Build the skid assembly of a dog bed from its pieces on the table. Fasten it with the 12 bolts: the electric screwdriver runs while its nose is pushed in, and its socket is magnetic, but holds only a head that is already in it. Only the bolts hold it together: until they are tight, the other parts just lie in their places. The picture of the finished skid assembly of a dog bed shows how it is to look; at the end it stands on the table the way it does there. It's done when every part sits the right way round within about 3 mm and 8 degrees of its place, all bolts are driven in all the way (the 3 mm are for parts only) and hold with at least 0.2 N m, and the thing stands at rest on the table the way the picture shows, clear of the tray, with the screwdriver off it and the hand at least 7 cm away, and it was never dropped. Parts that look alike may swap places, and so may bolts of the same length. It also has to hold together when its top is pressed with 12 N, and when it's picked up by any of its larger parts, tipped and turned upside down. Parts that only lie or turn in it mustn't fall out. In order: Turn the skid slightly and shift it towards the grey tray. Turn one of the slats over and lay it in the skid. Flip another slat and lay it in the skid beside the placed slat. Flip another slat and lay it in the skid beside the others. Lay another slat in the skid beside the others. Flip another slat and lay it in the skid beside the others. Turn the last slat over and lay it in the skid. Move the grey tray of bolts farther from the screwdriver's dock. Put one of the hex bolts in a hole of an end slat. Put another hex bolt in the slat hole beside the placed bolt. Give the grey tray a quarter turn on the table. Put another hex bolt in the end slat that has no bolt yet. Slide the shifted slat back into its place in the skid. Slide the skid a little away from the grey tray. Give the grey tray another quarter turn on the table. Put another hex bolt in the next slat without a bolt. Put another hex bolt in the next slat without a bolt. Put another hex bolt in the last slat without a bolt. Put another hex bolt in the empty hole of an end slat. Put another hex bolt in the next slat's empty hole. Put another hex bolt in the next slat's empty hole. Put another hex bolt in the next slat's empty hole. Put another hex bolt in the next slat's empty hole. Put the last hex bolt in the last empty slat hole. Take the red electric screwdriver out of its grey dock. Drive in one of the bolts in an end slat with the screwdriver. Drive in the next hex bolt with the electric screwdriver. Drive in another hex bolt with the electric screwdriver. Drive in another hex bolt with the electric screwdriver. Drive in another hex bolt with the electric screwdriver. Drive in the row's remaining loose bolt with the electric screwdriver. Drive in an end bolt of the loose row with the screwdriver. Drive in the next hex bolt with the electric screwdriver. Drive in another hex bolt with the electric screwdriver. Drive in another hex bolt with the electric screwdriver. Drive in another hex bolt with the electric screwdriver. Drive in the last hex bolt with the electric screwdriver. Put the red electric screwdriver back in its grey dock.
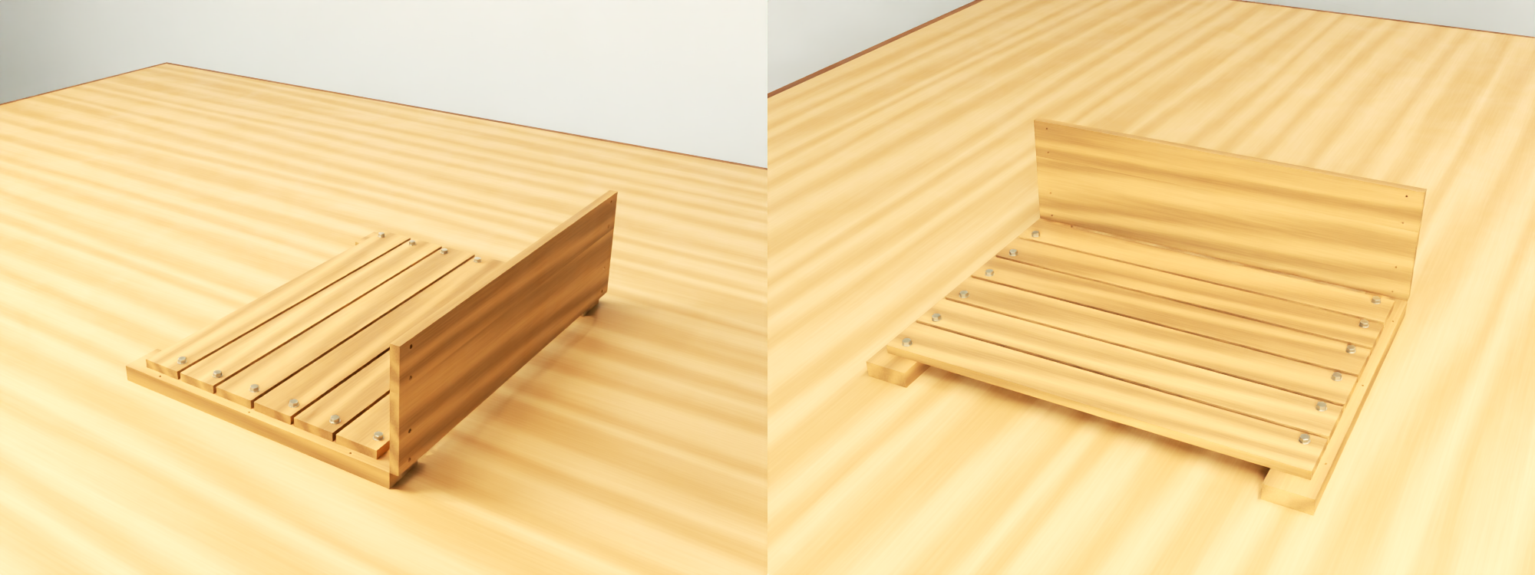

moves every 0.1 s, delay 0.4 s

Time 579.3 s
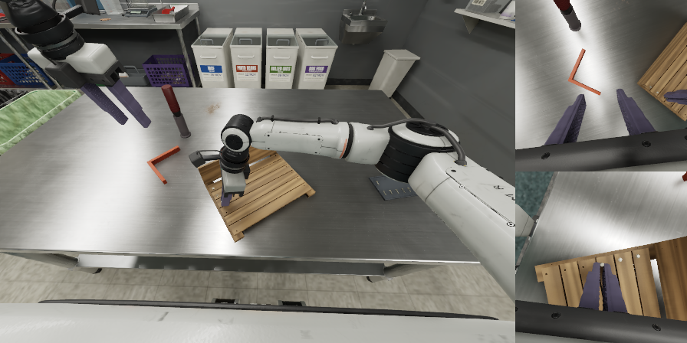C550 R474620318475597494477500597006e562548301 L420566344507598520597498477056e377523274 E502551

hold
R501503497
R502503498
R503503499
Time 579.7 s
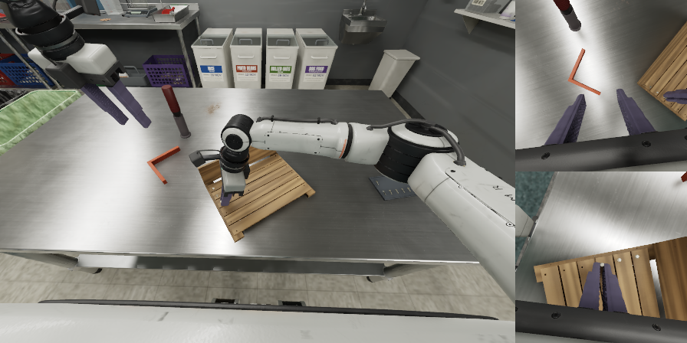C550 R474621318474596494477500597006e562547301 L420566344507598520597498477056e377523273 E502551

hold
R502503501
hold
R501503502
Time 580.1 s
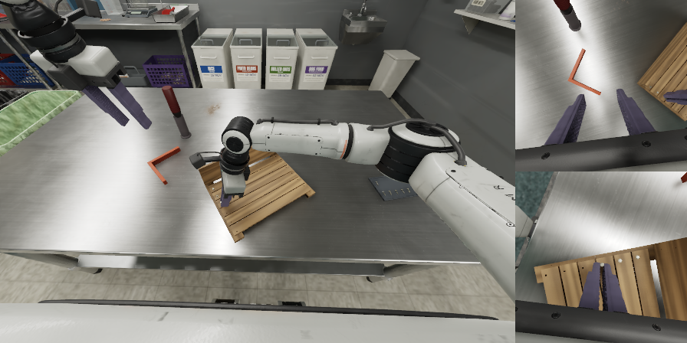C550 R474621318474596495477499597006e563547301 L419567344507598520597498477056e377523273 E502551

hold
R501504501
R501505500
hold
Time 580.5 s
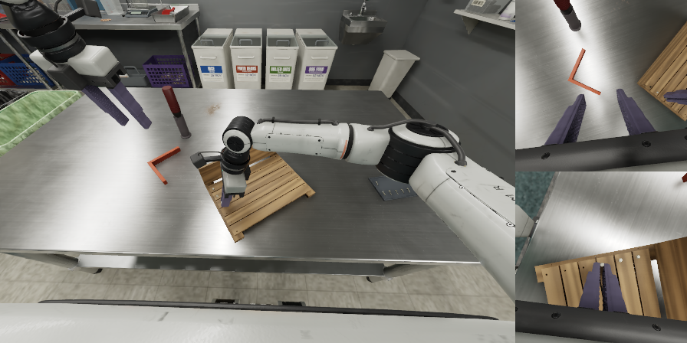C550 R474621318474596494477500597006e562548301 L419566344507598520597498477056e377523273 E502551

hold
hold
hold
hold
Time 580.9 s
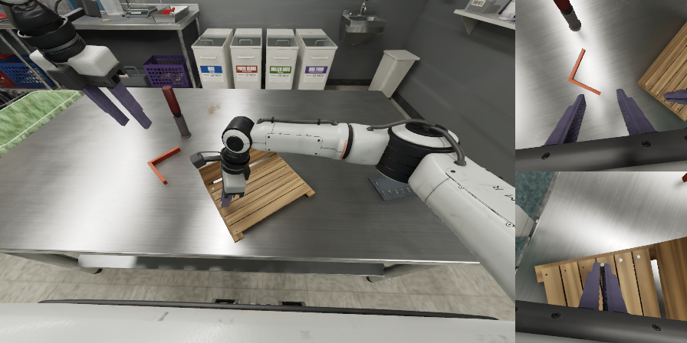C550 R474621318474596494477500597006e562548301 L419566344507598520597498477056e377523273 E502551

R501503500
R501501500
R501499500
R501498500
hold
R500498500
R500499500
hold
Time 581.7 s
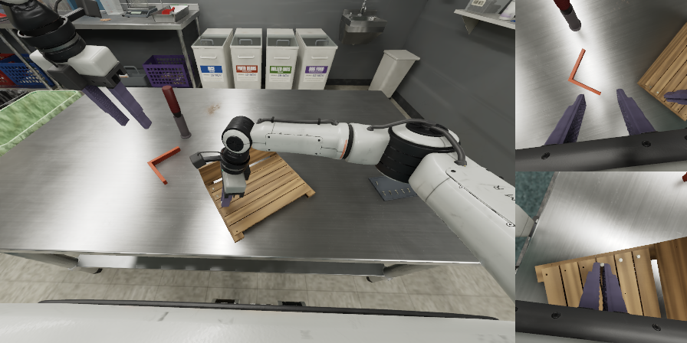C550 R475621317475597494477500597006e562547301 L420566344507598520597498477056e377523273 E502551

hold
hold
hold
hold
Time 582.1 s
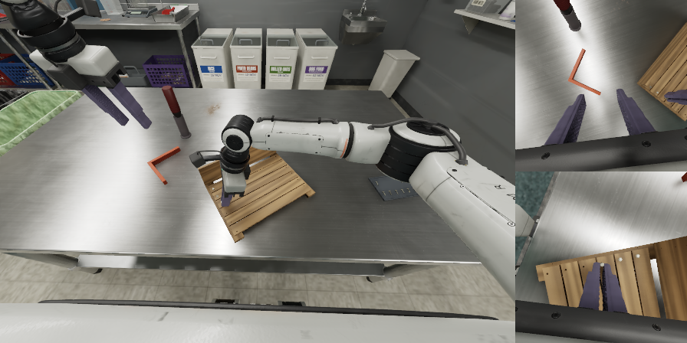C550 R475620317475597494477500597006e562547301 L420566344507598520597498477056e377523273 E502551

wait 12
R499501500
R498501500
R499503499
R500503500
R500502501
R499501502
R499500501
R498500500
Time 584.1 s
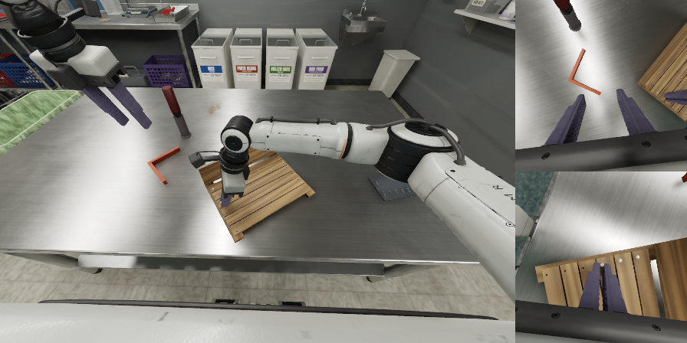C550 R474621317475597494477500597006e562548301 L420566344507598520597498477056e377523273 E502551

R498500499
R499500498
hold
R500500498
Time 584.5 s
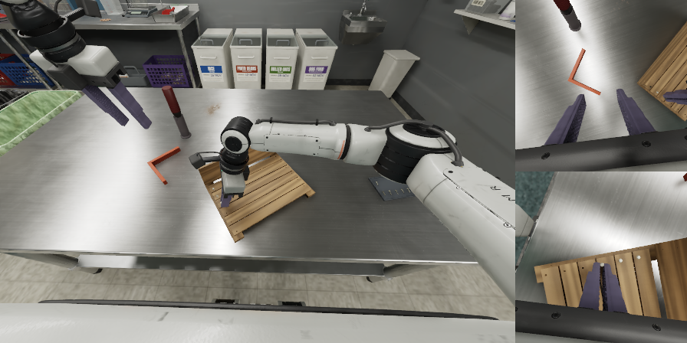C550 R474622318475597494477500597006e561548301 L420566344507598520597498477056e377523273 E502551

R501500499
hold
R501501501
hold
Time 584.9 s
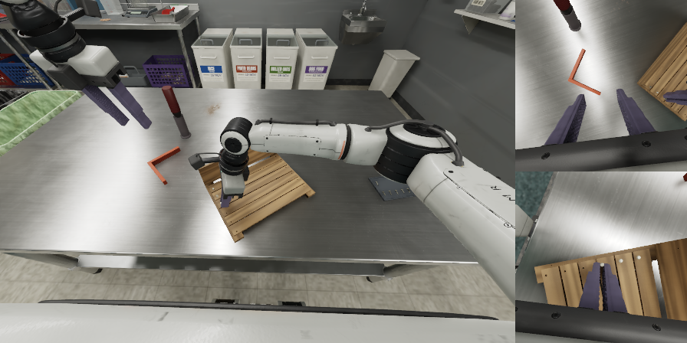C550 R474622317475597494477500597006e562548301 L419566344507598520597498477056e377523273 E502551

R500500501
R499500501
R499501500
hold
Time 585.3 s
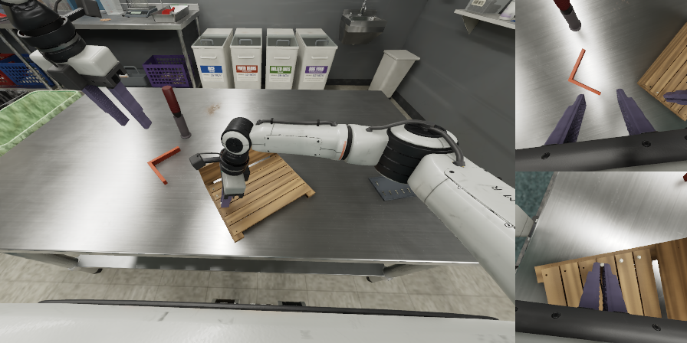C550 R474622317474596494477500597006e562548301 L420566344507598520597498477056e377523273 E502551

hold
hold
hold
hold
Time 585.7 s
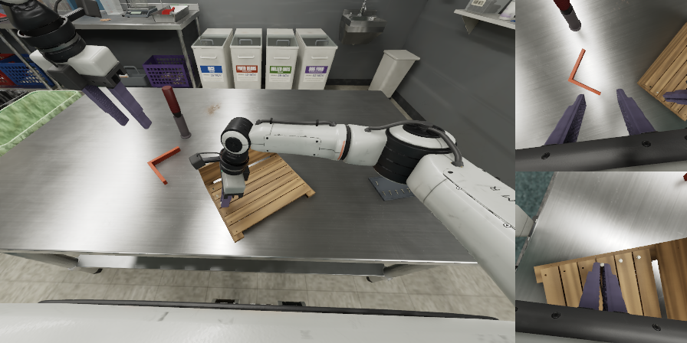C550 R474622317475597494477500597006e562548301 L420566344507598520597498477056e377523273 E502551

R500502500
hold
R500504499
hold
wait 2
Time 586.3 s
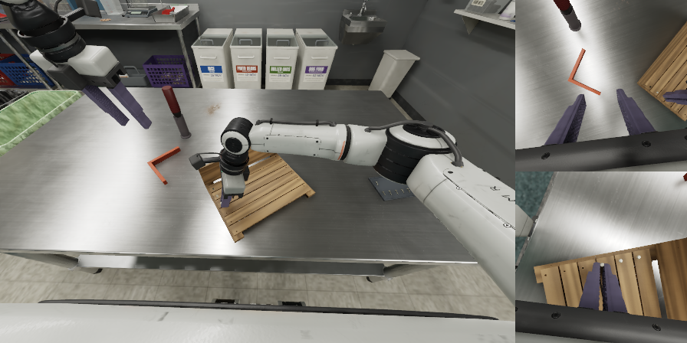C550 R474622318475597494477500597006e562548301 L419566344507598520597498477056e377523273 E502551

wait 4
R500503499
R500502499
hold
R499502499
R499502500
R500502500
R501502500
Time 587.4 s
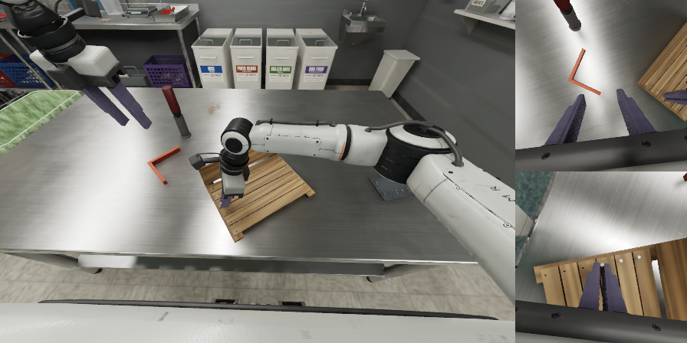C550 R474622317475597494477500597006e562548301 L419566344507598520597498477056e377523273 E502551

hold
R501501499
hold
R501502499
hold
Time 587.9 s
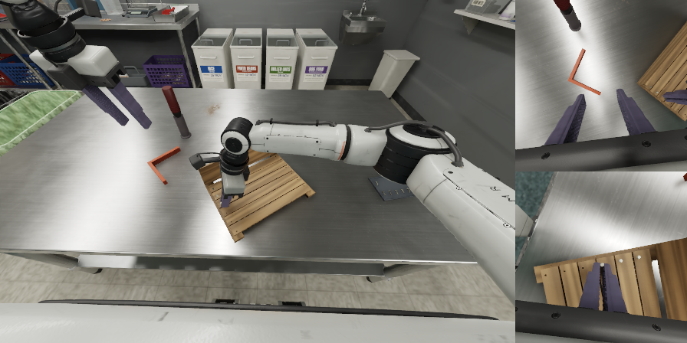C550 R474622317474596494477500597006e562548301 L420566344507598520597498477056e377523273 E502551

R499502498
R499502499
R498502499
hold
R497502500
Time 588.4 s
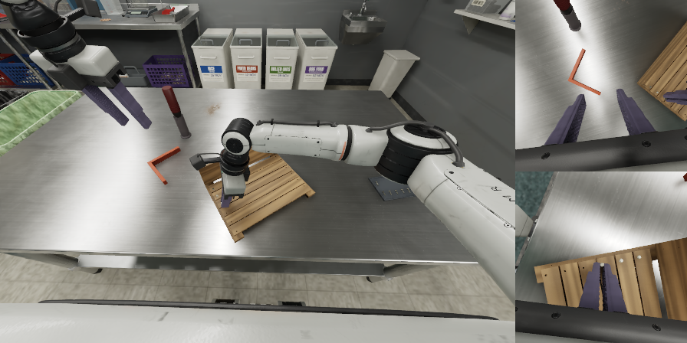C550 R474622317474597494477500597006e562548301 L420566344507598520597498477056e377523273 E502551

R496501501
R497501501
hold
R498501502
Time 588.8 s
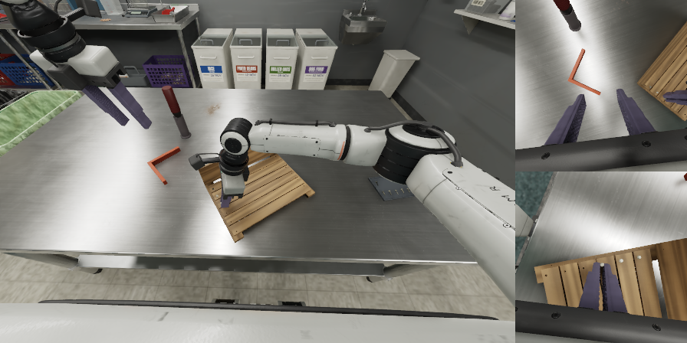C550 R474622317475597494477500597006e561548301 L419566344507598520597498477056e377523273 E502551

hold
R499501501
R500501501
R500501500
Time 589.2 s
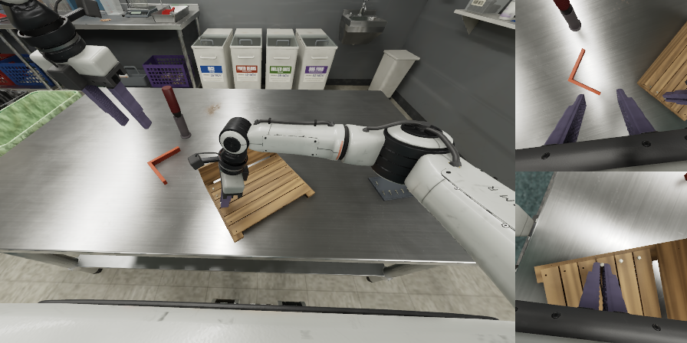C550 R474622318475597494477500597006e561548301 L419566344507598520597498477056e377523273 E502551

hold
R501502501
R501502501500499500500
hold
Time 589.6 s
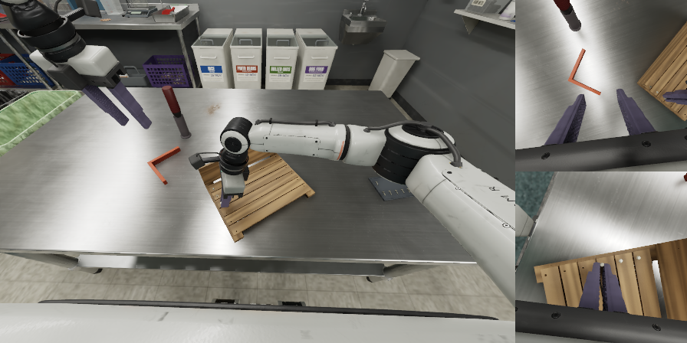C550 R474622317475597494477500597006e562548301 L420566344507598520597498477056e377523273 E502551

R503502501
hold
R503502501
R504502500
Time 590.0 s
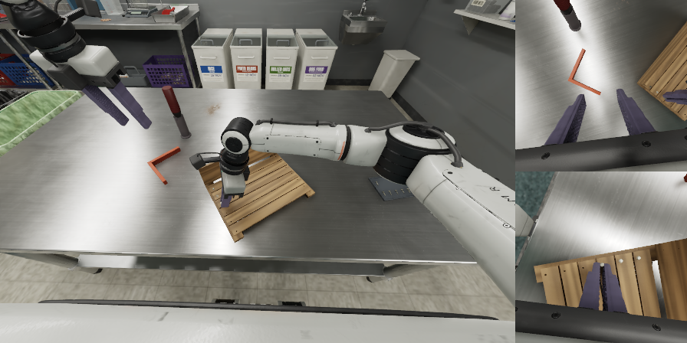C550 R474622318474596494476500597006e562548301 L420566344507598520597498477056e377523273 E502551

R505502500
R505502499
R505502498
R503502499
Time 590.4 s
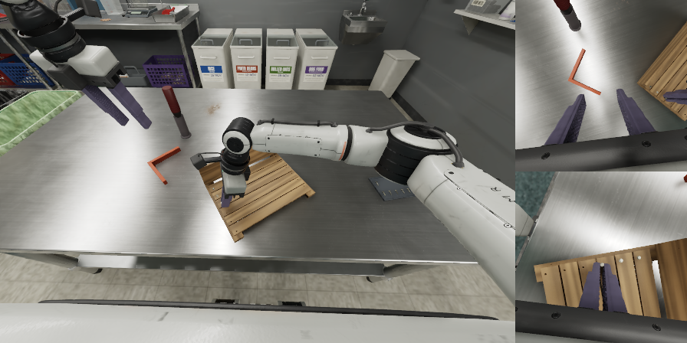C550 R474622318474596494476500597006e563549300 L420566344507598520597498477056e377523273 E502551

R501501500500501500500
R500499500
hold
R499499501
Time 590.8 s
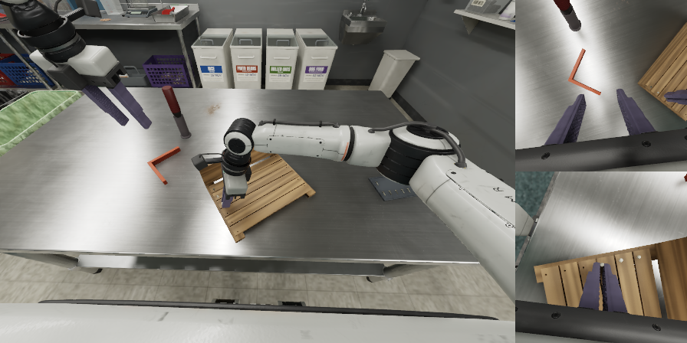C550 R475622317474596494476499597006e563549300 L420566344507598520597498477056e377523273 E502551

R499500501500501499500
R500501501
R500502500
R500503500
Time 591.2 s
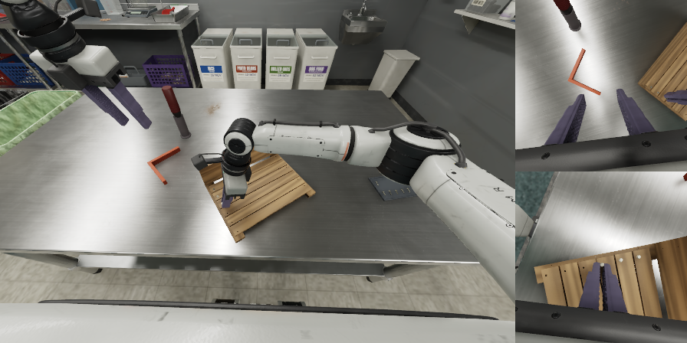C550 R475622317474596494477499597006e563549300 L419566344507598520597498477056e377523273 E502551

hold
hold
R500502500
hold
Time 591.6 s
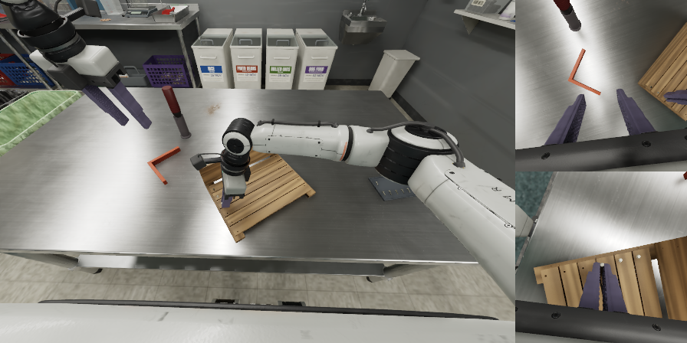C550 R475622317474597495478499597006e563549301 L419566344507598520597498477056e377523273 E502551

R500502498
R499502498
hold
R498502498
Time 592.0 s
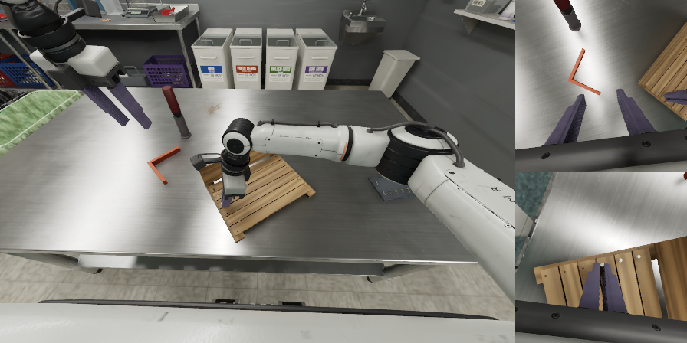C550 R475622317474597495478500597006e563548300 L420566344507598520597498477056e377523273 E502551

R497502497
R496501497499500501500
R495501496
R494502496
R495502497
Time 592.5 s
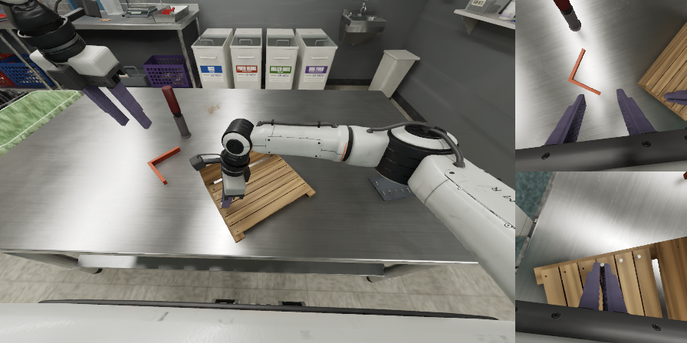C550 R475622317475597495478499598006e562548300 L419566344507598520597498477056e377523273 E502551

R497501498
R498500498
R499498499500500501500
hold
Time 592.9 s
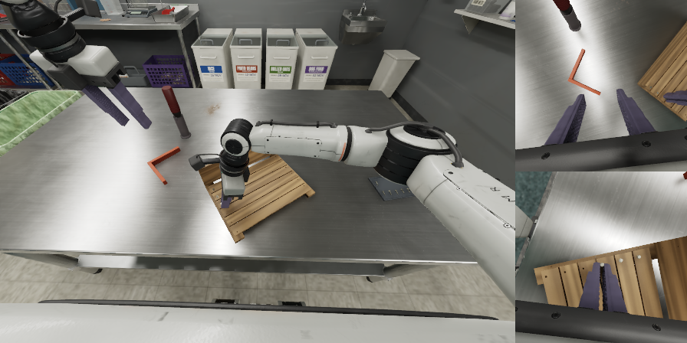C550 R474622317475597495478499598006e562548301 L419566344507598520597498477056e377523273 E502551

R500500499
R500502499
R500502499500501500500
R500503499
